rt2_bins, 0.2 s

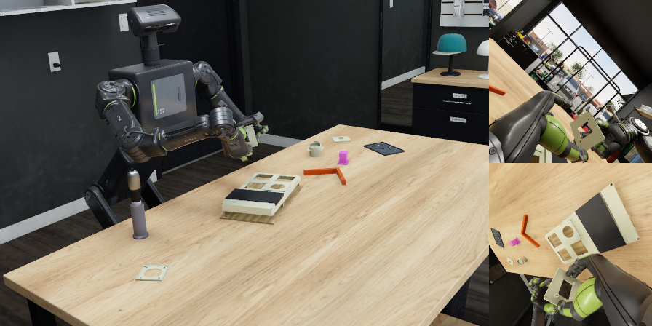R 511 -63 216, -54 84 -6, 19 6 -98, 50, tips 15 14 124, 24 76 125, 6 83 125, -10 43 56, -22 42 51. L 466 2 215, 57 -82 4, -80 -56 -20, 88, tips 15 5 124, 23 -95 127, 6 -100 125, -10 -40 66, -21 -39 59. Base. Camera 1663 -1383 731, -62 71 -32, 76 64 -6

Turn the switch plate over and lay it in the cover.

0 127 130 128 129 129 127 160 128 128 128 128 128 128 128 128 128 128 128 128 128 128 128 128 128 128 128 128 128 26 128 128 128 128 130 128 128 128 128 128 128 128 128 128 128 128 128 128
